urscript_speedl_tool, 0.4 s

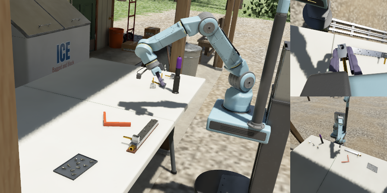R 131 522 1566, 53 82 -22, -1 -25 -97, 19. Base. Camera 720, 3 36 93, 100 -9 0

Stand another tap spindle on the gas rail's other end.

speedl(in_tool([-0.126, 0.068, 0.128, -0.10, 0.36, 0.54]), a=5)
rq_move(255)
set_base([0.000, 0.000, 0.000])
